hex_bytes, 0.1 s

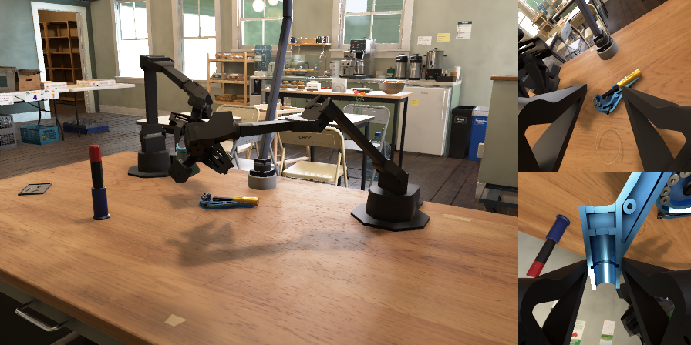R -232 276 1279, -28 67 -68, 95 30 -9, 35. L -106 275 1146, 22 48 85, 67 55 -49, 42. Camera 450, 0 26 96, 100 0 0

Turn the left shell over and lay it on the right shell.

76C83B7E181574B77D9F08087E87988A885277A552
